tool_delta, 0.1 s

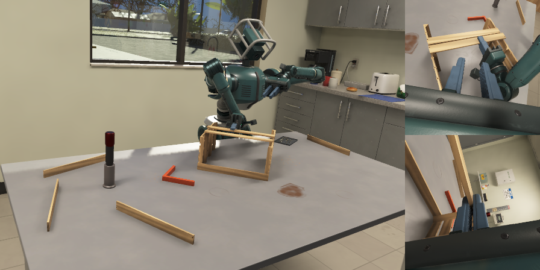R 174 427 1596, -24 0 -97, 0 -100 0, 4. L 341 274 1728, -57 53 -63, -74 1 67, 26. Base. Camera 589, 2 28 96, 100 -8 0

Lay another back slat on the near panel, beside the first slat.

R500498502500500500496 L500500500 B500500500
